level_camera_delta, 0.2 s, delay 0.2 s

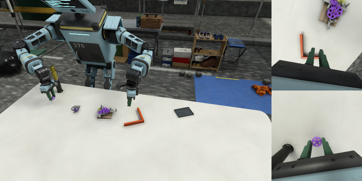R -622 770 983, 3 100 -1, -14 0 -99, 33. L -48 702 829, -15 99 -2, -7 1 100, 15. Base. Camera 818, 0 59 81, 100 1 0

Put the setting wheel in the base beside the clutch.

R508478504499460481467 L416481536490530523500 B500500500
